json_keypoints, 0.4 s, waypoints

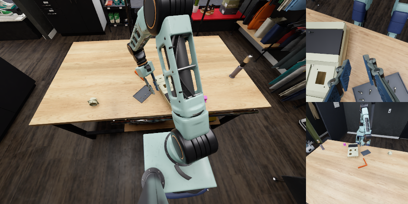R 409 77 864, -43 -35 -83, -63 78 -1, 32. Base. Camera -13 129 1429, 50 -5 -87, -9 -100 0
{"arm": {"points": [460.9, 119.8, 963.3, 425.8, 56.8, 863.9, 392.8, 97.7, 863.5]}, "base": [0.0, 0.0, 0.000]}

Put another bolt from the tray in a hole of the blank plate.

{"arm": {"points": [448.6, 130.1, 963.0, 431.3, 97.4, 845.9, 417.9, 148.0, 845.5]}, "base": [0.0, 0.2, 0.000]}
